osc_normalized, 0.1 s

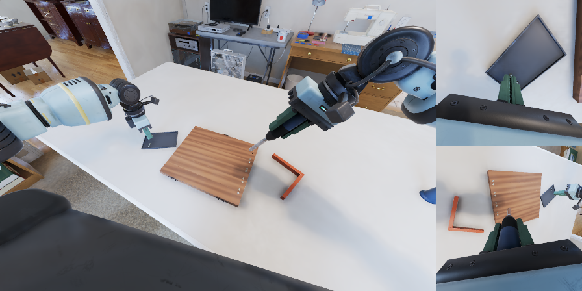R 510 -69 992, 0 50 -87, 0 87 50, 32. L 561 423 794, 0 -1 -100, -65 -76 1, 2. Base. Head 14 50. Camera 205 19 1256, 62 16 -77, 24 -97 0

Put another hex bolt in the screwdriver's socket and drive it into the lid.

[0.000, 0.000, 0.000, 0.000, 0.000, 0.000, 1.00, -0.011, -0.121, 0.033, -0.049, 0.000, -0.048, 1.00, 0.000, 0.000, 0.000, 0.000, 0.000]
